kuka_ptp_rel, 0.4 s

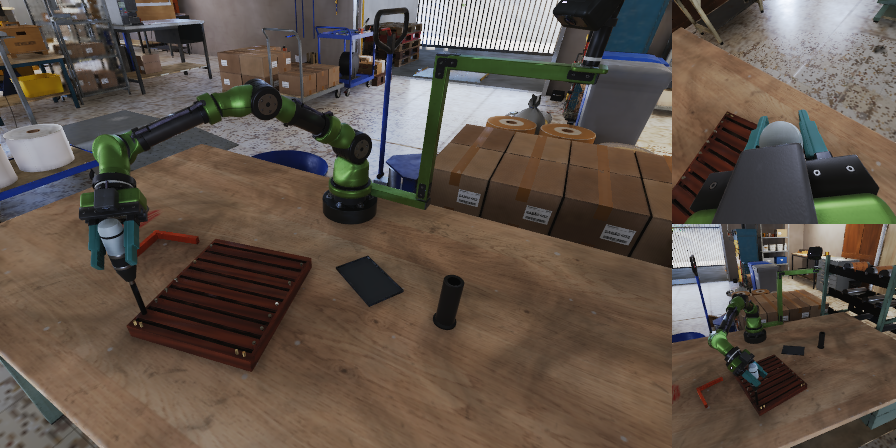R joints 22 53 -7 53 40 79 -115, 641 -115 194, 57 57 -59, 71 -71 0, 41. Camera 871 459 586, -72 -42 -54, -51 86 1

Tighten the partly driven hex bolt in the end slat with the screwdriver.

PTP_REL {A1 -0.74, A2 -1.81, A3 -0.28, A4 1.88, A5 -0.16, A6 -1.52, A7 -0.13}
GRIP(31.6)
